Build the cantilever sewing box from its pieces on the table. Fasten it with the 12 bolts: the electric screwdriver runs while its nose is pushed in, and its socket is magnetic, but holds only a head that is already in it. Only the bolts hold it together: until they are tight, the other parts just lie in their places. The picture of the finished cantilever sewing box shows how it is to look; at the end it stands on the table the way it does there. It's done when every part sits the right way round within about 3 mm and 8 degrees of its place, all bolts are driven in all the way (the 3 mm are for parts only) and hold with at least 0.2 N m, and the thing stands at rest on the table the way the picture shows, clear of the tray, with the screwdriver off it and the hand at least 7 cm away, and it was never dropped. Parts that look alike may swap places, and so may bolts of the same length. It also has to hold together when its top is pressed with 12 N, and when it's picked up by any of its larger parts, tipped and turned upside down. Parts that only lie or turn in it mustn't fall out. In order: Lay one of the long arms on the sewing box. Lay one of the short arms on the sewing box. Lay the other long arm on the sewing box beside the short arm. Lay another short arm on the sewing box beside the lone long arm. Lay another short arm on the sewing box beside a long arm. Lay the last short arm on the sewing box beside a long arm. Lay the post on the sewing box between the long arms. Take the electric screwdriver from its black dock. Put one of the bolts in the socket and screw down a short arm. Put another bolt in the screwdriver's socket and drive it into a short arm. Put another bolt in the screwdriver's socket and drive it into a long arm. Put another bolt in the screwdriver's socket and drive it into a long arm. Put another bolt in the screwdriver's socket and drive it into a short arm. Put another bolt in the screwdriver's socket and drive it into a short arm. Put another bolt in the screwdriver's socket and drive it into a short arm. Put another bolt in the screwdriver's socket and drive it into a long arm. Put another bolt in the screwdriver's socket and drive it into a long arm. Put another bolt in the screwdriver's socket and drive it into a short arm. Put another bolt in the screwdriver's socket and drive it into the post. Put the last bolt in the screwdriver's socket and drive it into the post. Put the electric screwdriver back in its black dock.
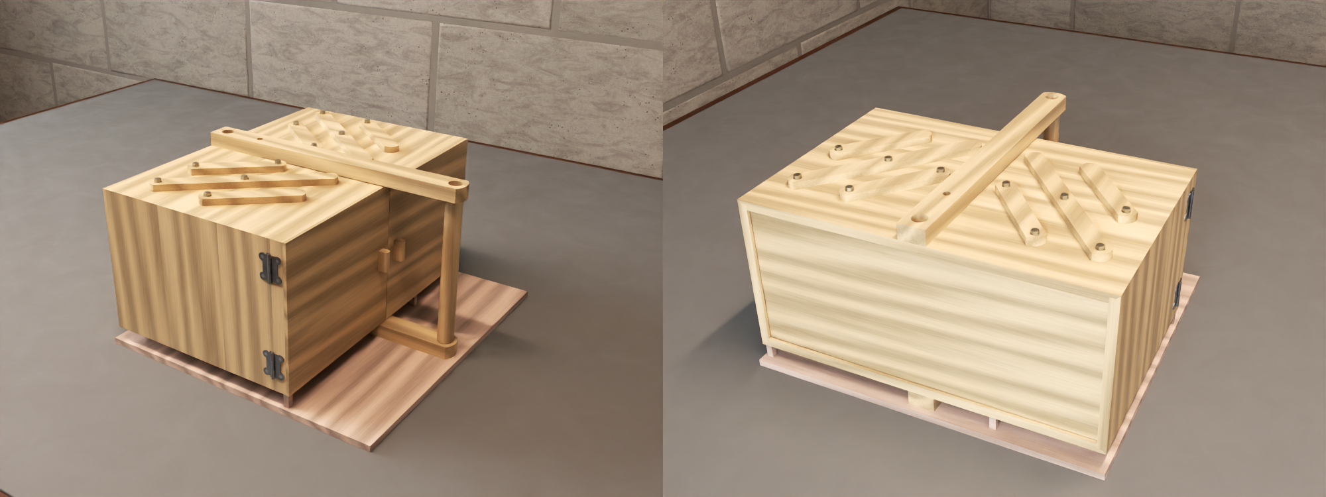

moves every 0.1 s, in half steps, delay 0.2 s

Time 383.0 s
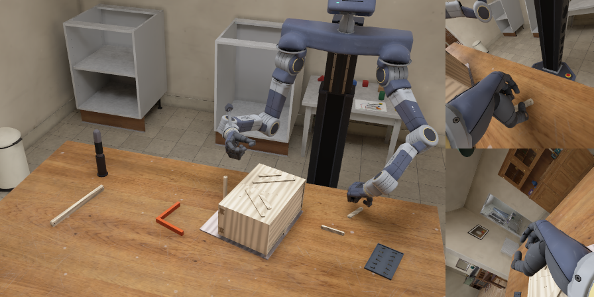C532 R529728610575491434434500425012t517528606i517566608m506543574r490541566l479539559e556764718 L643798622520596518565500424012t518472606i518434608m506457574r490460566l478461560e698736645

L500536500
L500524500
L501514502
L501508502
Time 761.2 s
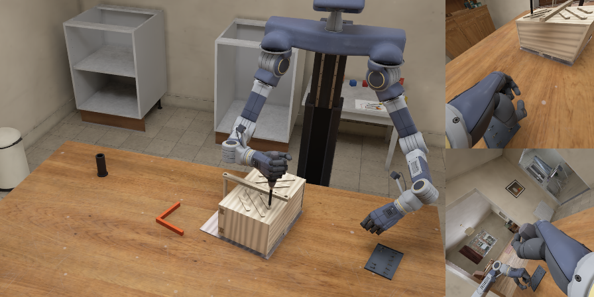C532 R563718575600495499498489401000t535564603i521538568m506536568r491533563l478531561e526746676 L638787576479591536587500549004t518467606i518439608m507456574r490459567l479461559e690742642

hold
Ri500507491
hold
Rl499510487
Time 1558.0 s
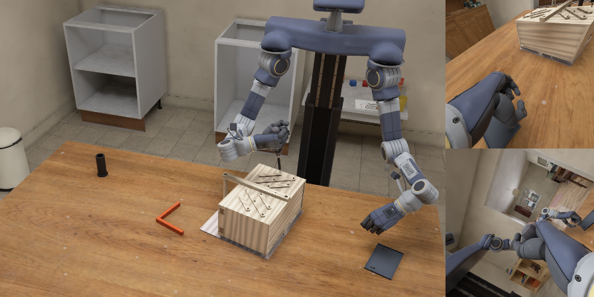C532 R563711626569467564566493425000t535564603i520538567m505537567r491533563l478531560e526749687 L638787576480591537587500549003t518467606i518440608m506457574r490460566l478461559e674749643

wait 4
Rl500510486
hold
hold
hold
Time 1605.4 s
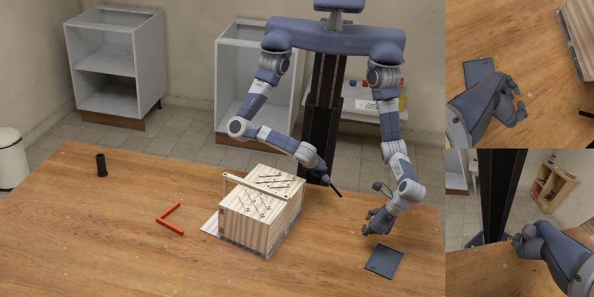C532 R594786654486596526581496559000t535564603i520539567m505537567r491533563l478531560e523741668 L637790583478565572530434569006t518468606i518438608m506457574r490460566l478461559e671748639

L502496503518456467500
Ri500506492 L504498502515456466500
L504498500512456465500
L506498499509454464500
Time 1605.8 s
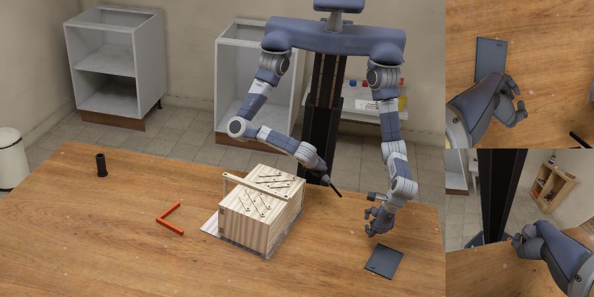C532 R594786654486596526581496559000t535564603i520539567m505537567r491533563l478531560e523741668 L637789583470562573489422562006t518468606i518438608m506457574r490460566l478461559e670747637

L507498496507454464500
L509498495504454463500
Rm500507492 L510498494500454465500
L510500494496454465500
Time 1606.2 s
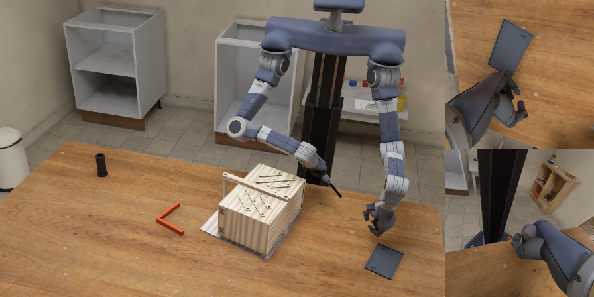C532 R594786654486596526581496559000t535564603i520539567m505537567r491533563l478531560e523741668 L639789582464566565452427548006t518468606i518438608m506457574r490460566l478461559e669747636

L512500493493456465500
L513502490492456463500
L515502489488454463500
L515504489484454465500
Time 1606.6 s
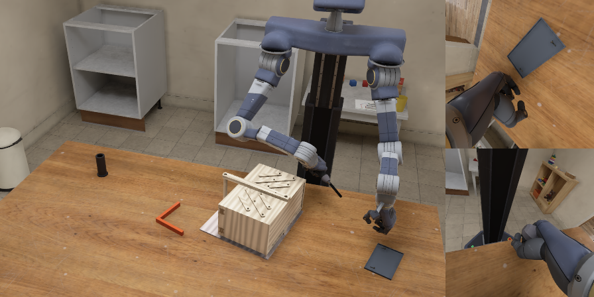C532 R594786654486596526581496559000t535564603i520538567m505537567r491533563l478531560e523741668 L642790579464580548418449524006t518468606i518438608m506457574r490460566l478461559e666746634

Ri501506493 L516504488482456464500e493496492
L518506487479456464500
L517508485475458466500
L515508486474458467500
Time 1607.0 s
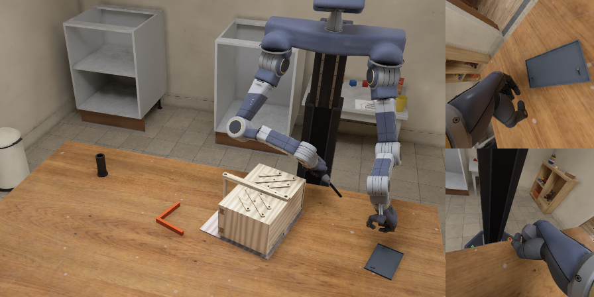C532 R594786654486596526581496559000t535564603i520538567m505537567r491533563l478531560e523741668 L645791575473592527404472501006t518468606i518438608m506457574r490460566l478461559e664746633

L515508486472460468500
L515510486469462470500
L515510489471466473500
L511508491475474477500
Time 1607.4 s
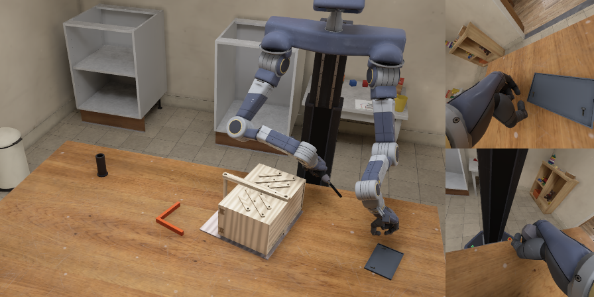C532 R594786654486596526581496559000t535564603i520538567m505537567r491533563l478531560e523741668 L650794571493600501404494474006t518468606i518438608m506457574r490460566l478461559e661746633

L506506494482482485500
L503504498491488492500
L503500501495494496500
hold
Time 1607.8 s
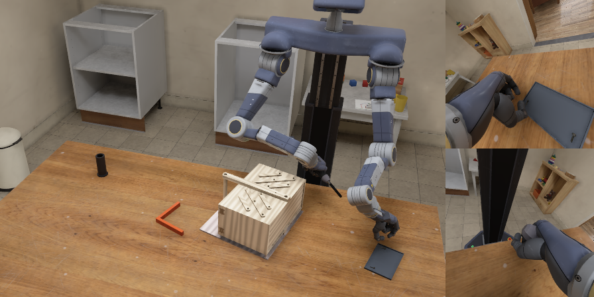C532 R594786654486596526581496559000t535564603i520538567m505537567r491533563l478531560e523741668 L652796568509599485410502457006t518468606i518438608m506457574r490460566l478461559e658746632

Rm500507493
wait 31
Rl501508488
hold
hold
hold
hold
hold
Rl500508487
hold
hold
L501500502t500498500i500502500
L501512502t500497499i500503499m500500499
L501524502500498500500t500492497i501507497m500500497r500500497l501499498
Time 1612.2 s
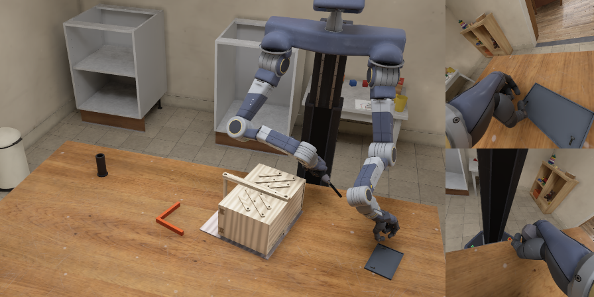C532 R594786654486596526581496559000t535564603i520539567m506537567r491533563l478531561e523741668 L653796568510598484410502455006t518468606i518438608m506457574r490460566l478461559e658746632

L501536502500496500500t501489495i502510495
L503542501498496501500t500502501i500498501m500500501r500500501l500500501
L503534501r500500502
L501522502500498500500
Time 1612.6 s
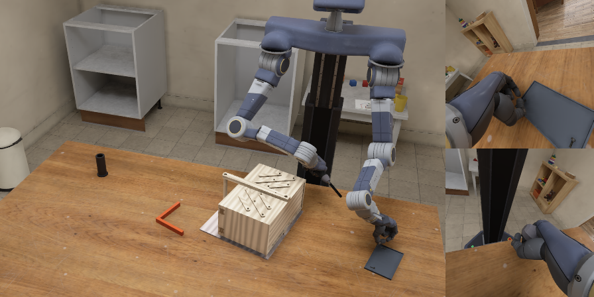C532 R594786654486596526581496559000t535564603i520539567m506537567r491533563l478531561e523741668 L653801568511598485411503454000t518461603i519445605m507457572r490460564l479460558e657746632

L499514503i499498501
L498508501
L497502499
L494498497
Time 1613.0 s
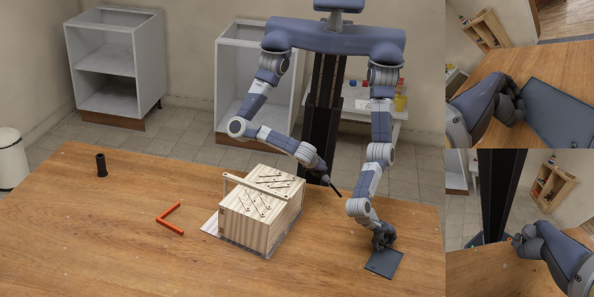C532 R594786654486596526581496559000t535564603i520539567m506537567r491533563l478531561e523741668 L653808568511598485412502453003t518466606i518440608m507457574r490460566l478461560e656745631

L491500496
L493498495
L494494494
L494490497t500502500i500498500
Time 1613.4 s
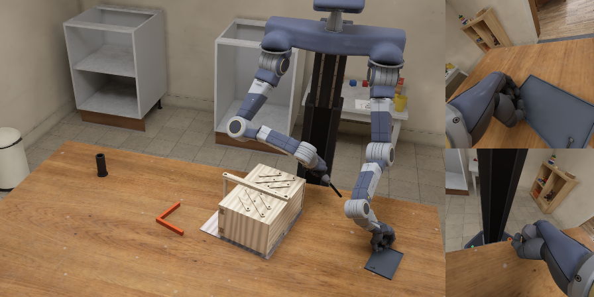C532 R594786654486596526581496559000t535564603i520539567m506537567r491533563l478531561e523741668 L652808567511598485412502453004t518467606i518439608m507457574r490460566l478461560e654744629

L497478502499502498500
L501464506501504497500i500499500
L503456512502506496500
L502454515502508496500e515504505
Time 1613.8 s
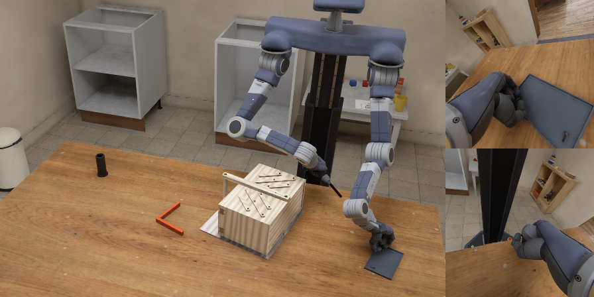C532 R594786654486596526581496559000t535564603i520539567m506537567r491533563l478531561e523741668 L651805566511598484411503454006t518468606i518438608m507457574r490460566l478461560e655744630

L500470512501506497500
L500488504501502497500
hold
hold
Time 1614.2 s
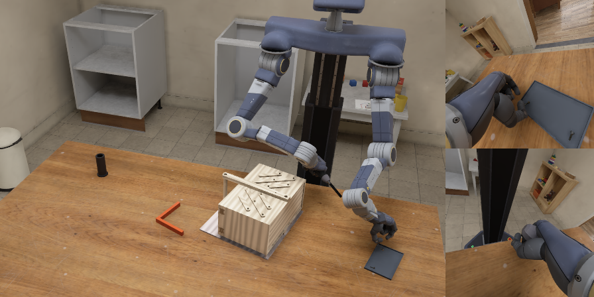C532 R594786654486596526581496559000t535564603i520539567m506537567r491533563l478531561e523741668 L651797568513598485410505458006t518468606i518438608m507457574r490460566l478461560e657745631

L499500503
hold
hold
hold
hold
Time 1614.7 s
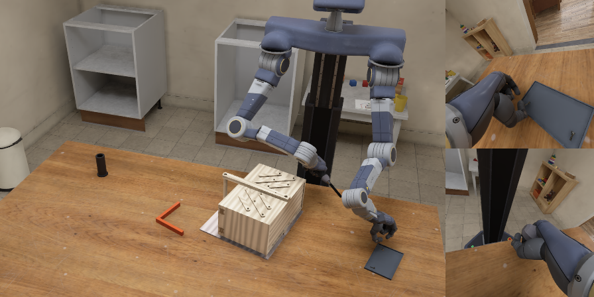C532 R594786654486596526581496559000t535564603i520539567m505537567r491533563l478531561e523741668 L651797568513598485410506458006t518468606i518438608m507457574r490460566l478461560e657745631

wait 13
Rl500507487
hold
hold
hold
Rr498510490
hold
hold
Rl499510486
Rr499510490
hold
hold
hold
hold
hold
hold
hold
hold
Rl500510486
Rr499510490
Rm499507492
hold
hold
hold
hold
hold
hold
Rm500507493
hold
hold
hold
hold
hold
hold
hold
L501500502i500501500
Rm500507493l499510485 L501508502500498500500t500496499i500504498m500500499r500500499l500500499
L498518501500494500500t501491497i502509496m500500497r500500497l501500497
L498530501500492500500t501487494i502511494m500500497
L499536503498490501500t499502502i499497502m500500499r500500499l501500500
L499532503498492501500t499506503m500500502r500500502l500500502
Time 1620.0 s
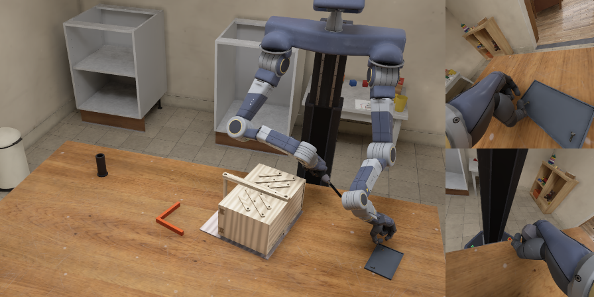C532 R594786654486596526581496559000t535564603i520538567m505537567r491533563l478531560e523741668 L651799568514598486411506456000t518465605i519442606m507457572r490460565l479461558e656745630

Rl500510486 L499524503
L499516503t500503501m500500502r500500502
L499512503l500500501
Ri500506492 L499510503
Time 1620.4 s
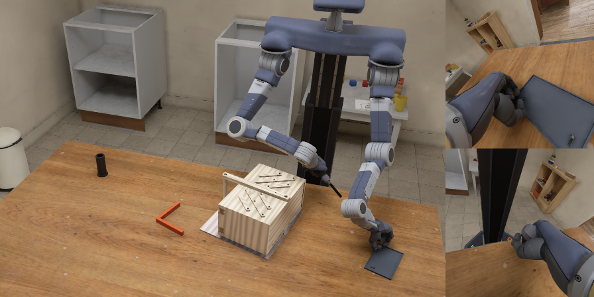C532 R594786654486596526581496559000t535564603i520538567m505537567r491533563l478531560e523741668 L651807568514598486413506451002t517465606i518440608m507457573r490460565l479461559e654744629

L501506502
L502506503
L502508503
hold
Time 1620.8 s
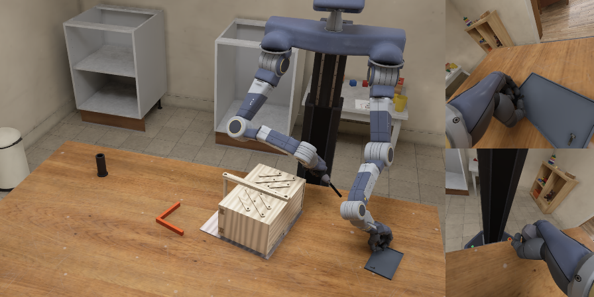C532 R594786654486596526581496559000t535564603i520538567m505537567r491533563l478531560e523741668 L650809568514598485413505451003t518466605i518439608m507457574r490460566l479461560e653744629

Lt500502502
Ri501506492
hold
Lt500503502
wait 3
L502506503t499503503
Rm501507493 Lt500499502i501504500
Ri501507493 L502504503t500497501i501505500
Lt500496500i500505500
Rr499510490 Li500505500
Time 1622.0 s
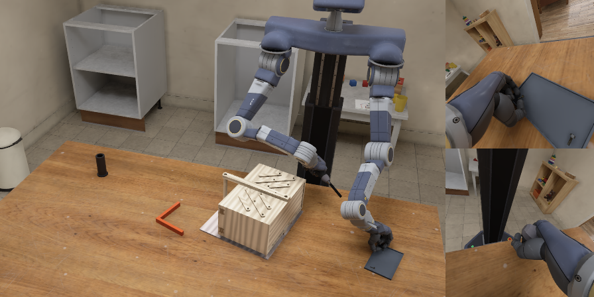C532 R594786654486596526581496559000t535564603i520538567m506537567r491533563l478531560e523741668 L650809567514598485413505451002t517465606i518440608m507457574r490460566l479461560e653744629

Rm500507493 Li501505500
L501500506t500498500
Rm499507493 Lt499497500
L502504503t500496500i500501500
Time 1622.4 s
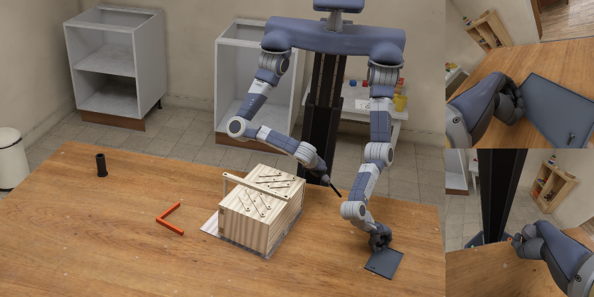C532 R594786654486596526581496559000t535564603i520539567m506537567r491533563l478531560e523741668 L650809567514598485413505451000t518462606i519447608m507457574r490460566l479461560e653744629

Lt500500499
Lt500498499i500503498r500500499l500500499
Lt500497498i500505497m500500497r500500497l500500497
Ll501500497
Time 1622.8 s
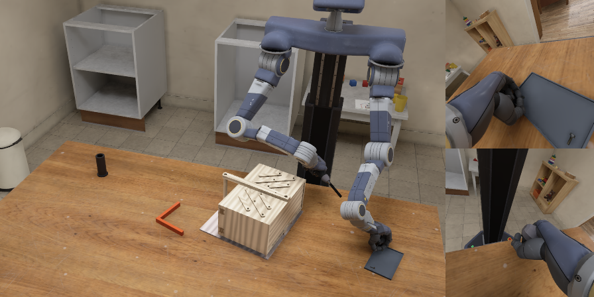C532 R594786654486596526581496559000t535564603i520539567m505537567r491533563l478531560e523741668 L650809567514598485413505451000t518461607i519448608m507457574r490460566l479461560e653744629

Lm500500497r500500497
Li501504497m500500497r500500497l501499498
Lm500500497l500500498
Lm500500497r500500497l500500498
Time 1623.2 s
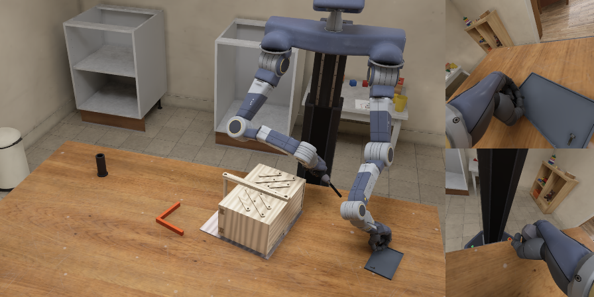C532 R594786654486596526581496559000t535564603i520539567m505537567r491533563l478531560e523741668 L650809568514598485413505451000t518461606i519449608m507457570r490460562l479461556e653744629

Ri500506492 Lm500500497l500500498
Lr500499498l500499498
Lm500499498
Rl499510487 Lr500499499l500499499
Lr500499499l500499499
hold
Lr499499499
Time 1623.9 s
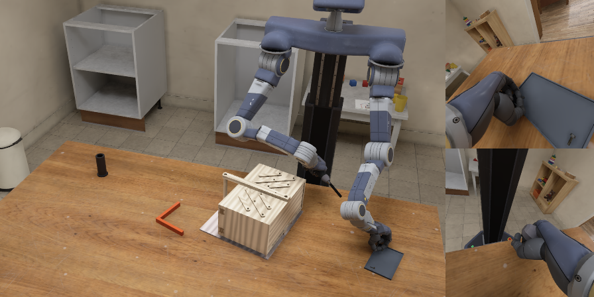C532 R594786654486596526581496559000t535564603i520538567m505537567r491533563l478531560e523741668 L650809568514598485413505451000t518461606i519449608m507456565r490459558l479459553e653744629

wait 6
Rl500510486
hold
Ri501507493
hold
hold
Rm500507492 Li501505497
hold
hold
hold
hold
Ri501506492
Rl499510486
hold
hold
hold
hold
Rm500507493 L502502503
Rr498510490 L502498503
L500490504504502502500
L500482504507506505500
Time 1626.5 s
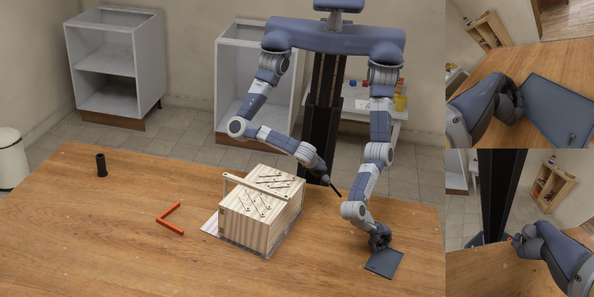C532 R594786654486596526581496559000t535564603i520538567m506537567r491533563l478531560e523741668 L650809568514598485413505451000t518461606i519449608m507456565r490458557l478459552e653744629

L497478506512510509500
L493476508519516517500
L492478509525522523500
L491480512528526528500
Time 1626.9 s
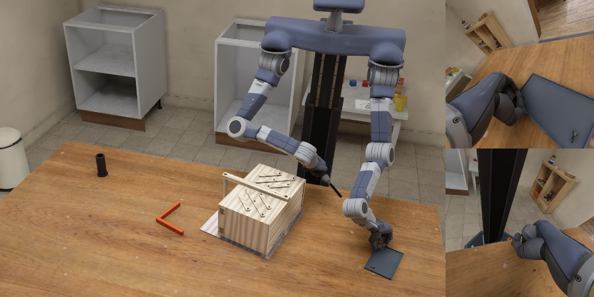C532 R594786654486596526581496559000t535564603i520538567m506537567r490533563l478531560e523741668 L650806568509599491411504455000t518461606i519449608m507456565r490458557l478459552e655744629

L489482513530530531500
Rr499510490 L487482517529534534500
L484480516528536537500
L484482516527538538500e519494493
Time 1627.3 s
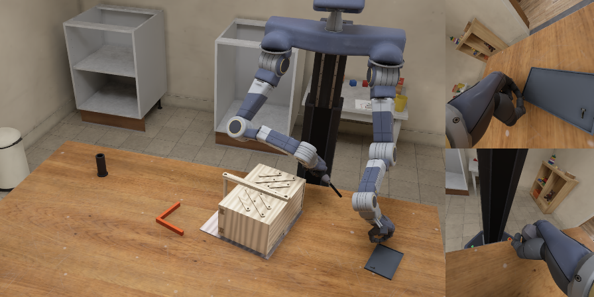C532 R594786654486596526581496559000t535564603i520538567m506537567r490533563l478531560e523741668 L647801572486598515403490477000t518461606i519449608m507456565r490458557l478459552e659744630

Ri500507493 L483480515523538540500t500497499
L482480517521538541500
L482480517517540541500
Rl500510486 L484480516515540542500
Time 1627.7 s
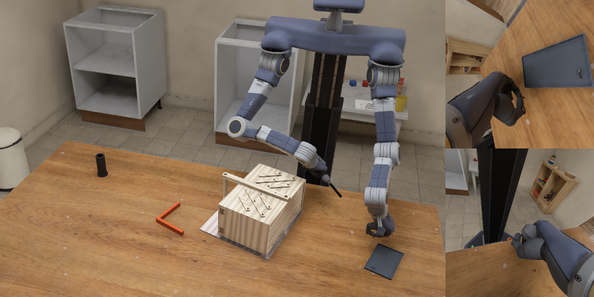C532 R594786654486596526581496559000t535564603i520539567m506537567r491533563l478531560e523741668 L642796576467585540407463500000t518461606i519449608m507456565r490458557l478459552e662744629

Rm499507493 L483480515512540541500
L485480514508540542500
L485480514505540544500
L485480514503540545500
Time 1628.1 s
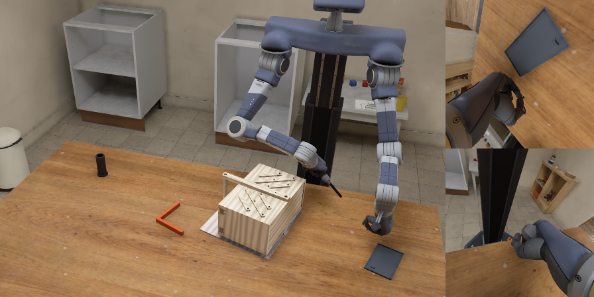C532 R594786654486596526581496559000t535564603i520539567m505537567r491533563l478531560e523741668 L638792580458570559424438519000t518461606i519449608m507456565r490458557l478459552e664744629

L488482511500540544500
R500494500i501506492m500507493 L490484510496540544500
R501486497 L492486509493540543500
R501474495 L493486508490538543500
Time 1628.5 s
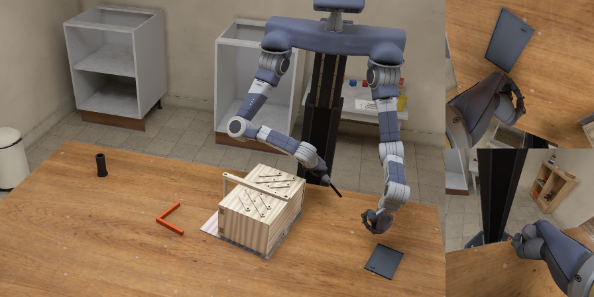C532 R594786654486596526581496559000t535564603i520539567m505537567r491533563l478531560e523741668 L635787583459552575462416538000t518461606i519449608m507456565r490458557l478459552e667744631

R504460486497500499500 L495488507486538543500
R509452479 L497492506483538542500
R512450470 L498496504480536542500
R517460462r499510491e512472449 L499498503477534541500
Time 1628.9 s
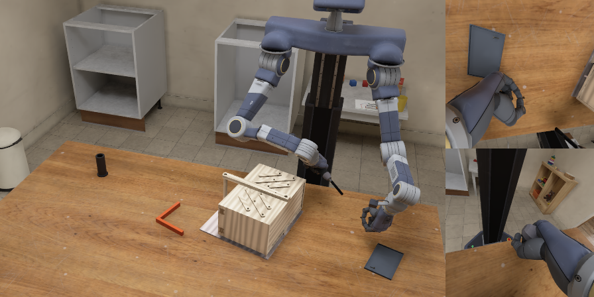C532 R595779651486596525581496559000t535564603i520539567m505537567r491533563l478531560e523739663 L634784584467547582505414551000t518461606i519449608m507456565r490458557l478459552e668745632

R523484459498500501500 L501500502475534540500
R523510459 L503504501472534539500
R523536464499500498500 L502506499469532539500
R523554468 L503508498466530536500
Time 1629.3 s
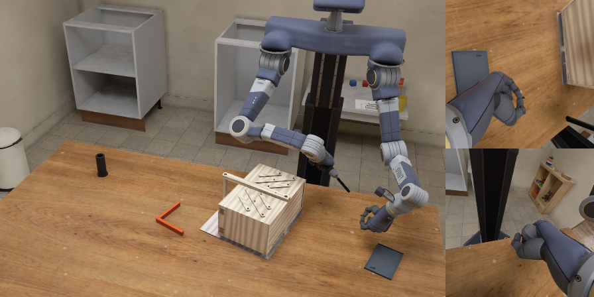C532 R599774642485596525581497559000t535564603i520539567m505537567r491533563l478531561e528734653 L634785584473552581545432558000t518461606i519449608m507456565r490458557l478459552e670746635

R522560474 L505512497465528534500e512502509
R519556477496500498500m500507492r499510490l499510486 L504514495465528534500
R518546476 L505516493461526532500
R515532475 L505516493463520528500
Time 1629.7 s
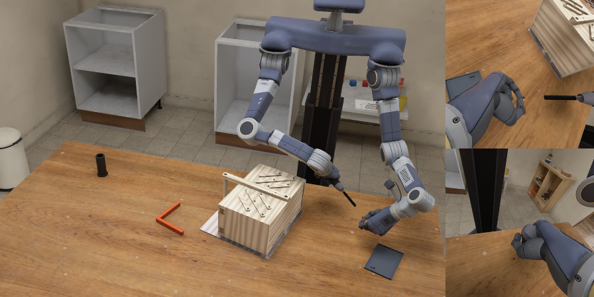C532 R605786635485595526581496559000t535564603i520539567m505537567r491533563l478531561e535734650 L635788583475565572573464558000t518461606i519449608m507456565r490458557l478459552e672747637

R515518478 L501514495471516522500
R512508484 L501510497477512516500
R506502490 L500506500485508511500
R502500496 L498502504494504506500
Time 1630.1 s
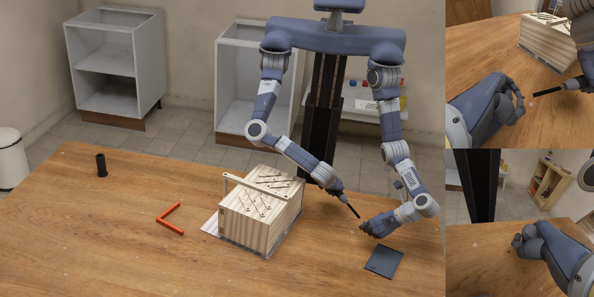C532 R608793630486596526581496559000t535564603i520538567m505537567r491533563l478531560e540733647 L636791580471575559585492552000t518461606i519449608m507456565r490458557l478459552e672747638

R500498500 L497498506
hold
L499498505i501505496
R499496503499500498500
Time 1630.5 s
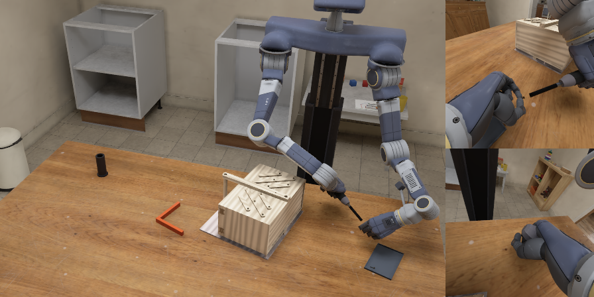C532 R609793628486596525581496559000t535564603i520538567m505537567r491533563l478531560e542733646 L636793580469577555587500549000t518461606i519449608m507456565r490458557l478459552e672747638

L498498504
hold
R498498501
hold
Rm501507493l500510486
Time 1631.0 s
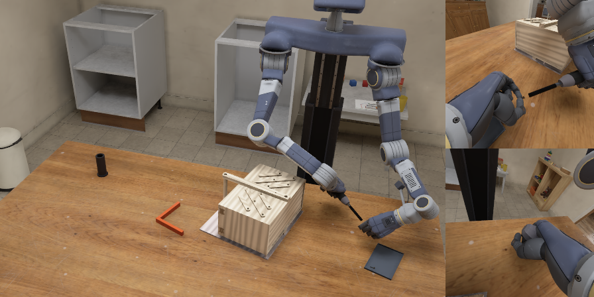C532 R609793628486596526581496559000t535564603i520539567m506537567r491533563l478531560e542733646 L636792581469577555587500549000t518461606i519449608m507456565r490458557l478459552e671748639

hold
hold
hold
Rm500507493
hold
Rm499507493
hold
hold
hold
hold
Rl499510486
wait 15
Ri501507493
L497494506498506501500
L496492509498512504500
Rl500510486 L495490507499514505500
L494490510500514504500
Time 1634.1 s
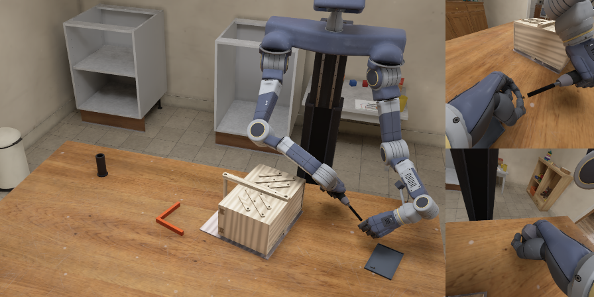C532 R609793628486596526581496559000t535564603i520539567m505537567r491533563l478531560e542733646 L635792581471578556589501545000t518461606i519449608m507456565r490458557l478459552e672747638

hold
L495498507
L495500507
L497500506
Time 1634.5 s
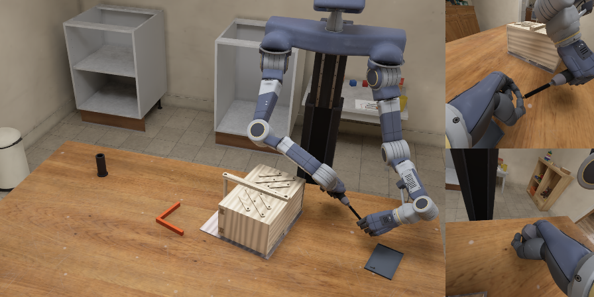C532 R609793628486596526581496559000t535564603i520539567m505537567r491533563l478531561e542733646 L635791582473577558592503539000t518461606i519449608m507456565r490458557l478459552e672746636

L496498505
L496500505
Rr498510489 L498500504496500498500
L498498504492498493500
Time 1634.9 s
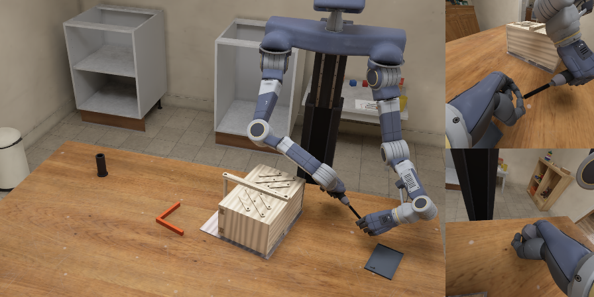C532 R609793628486596525581496559000t535564603i520539567m505537567r491533563l478531561e541733646 L634791583473577558592503540000t517461606i519449608m507456565r490458557l478459552e671747637

Ri500506492l499510486 L498496504488494491500
L499496505488494491500
Rr499510490 L500494504488494491500
L499496503488494491500
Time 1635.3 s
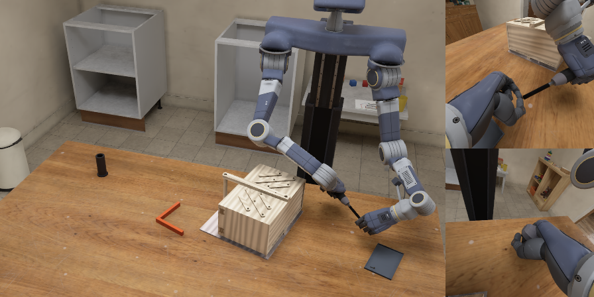C532 R609793628486596526581496559000t535564603i520539567m505537567r490533563l478531560e542733646 L634791583475582552591501542000t517461606i519449608m507456565r490458557l478459552e671748640

L499496503488494491500
L499496503489494493500
L499496503490494499500
L499496503
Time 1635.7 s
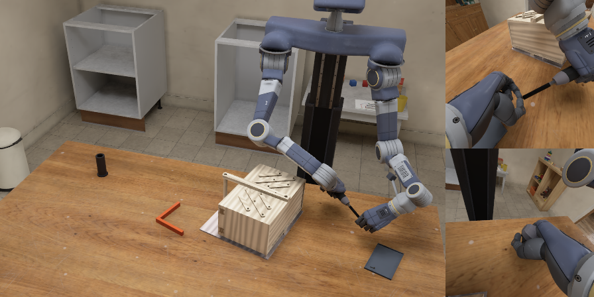C532 R609793628486596525581496559000t535564603i520539567m505537567r491533563l478531560e542733646 L634791583479588542589499546000t517462606i519449608m507456565r490458557l478459552e669751647

L499498503500500496500
L498498501506504490500
L498498501506504490500
Ri501506492 L498500501
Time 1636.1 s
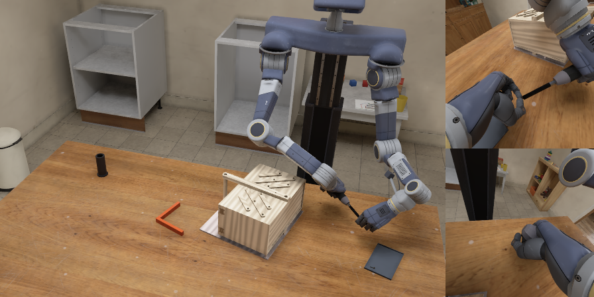C532 R609793628486596525581496559000t535564603i520539567m505537567r491533563l478531560e542733646 L634791583480589540588498547000t517462606i519449608m507456565r490458557l478459552e669752649

L500500500500500500500t500497499
L503500498498498504500
L505500497496498505500
L504500495496498505500
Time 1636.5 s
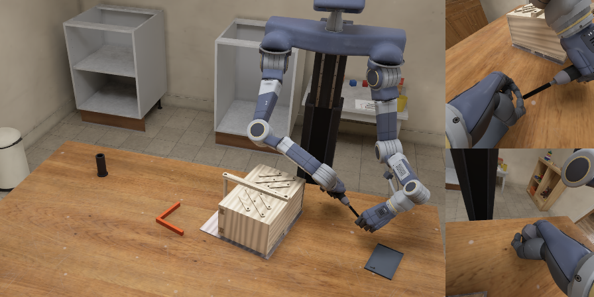C532 R609793628486596525581496559000t535564603i520538567m505537567r491533563l478531560e542733646 L635791582483589542588495547000t518462606i519449608m507456565r490458557l478459552e669751647

Rm501507492l500510486
hold
hold
Lt501495497i501502499
